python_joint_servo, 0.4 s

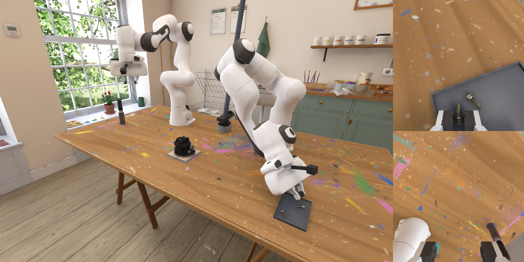R joints 14 -33 -17 147 -10 66 -32, 432 -398 1111, 0 0 -100, 58 -82 0, 47. L joints 55 58 -54 152 5 -17 -97, 488 533 798, 26 66 -71, 93 -37 0, 11. Camera 1137 532 1252, -77 -52 -37, -56 83 0
right.servo_j([0.240, -0.585, -0.305, 2.563, -0.180, 1.147, -0.555])
right.gripper.move(0.047)
left.servo_j([0.953, 1.008, -0.947, 2.651, 0.088, -0.297, -1.700])
left.gripper.move(0.011)

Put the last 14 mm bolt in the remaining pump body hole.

left.servo_j([1.173, 0.764, -1.198, 2.716, -0.024, -0.109, -1.875])
left.gripper.move(0.000)
